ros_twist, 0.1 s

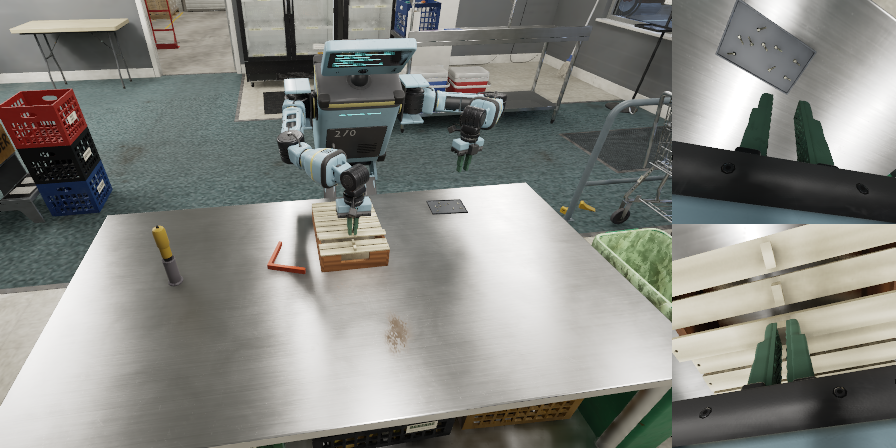R 651 -110 867, 1 -1 -100, 2 -100 1, 7. L 407 370 942, 0 0 -100, -26 97 0, 22. Base. Camera 1688 -308 1681, -79 11 -60, 14 99 0

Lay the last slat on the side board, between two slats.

right_twist: {linear: {x: 0.000, y: 0.000, z: -0.010}, angular: {x: 0.00, y: 0.00, z: 0.00}}
right_gripper: {position: 0.000}
left_twist: {linear: {x: 0.000, y: 0.000, z: 0.000}, angular: {x: 0.00, y: 0.00, z: 0.00}}
left_gripper: {position: 0.022}
cmd_vel: {linear: {x: 0.000, y: 0.000}, angular: {z: 0.00}}
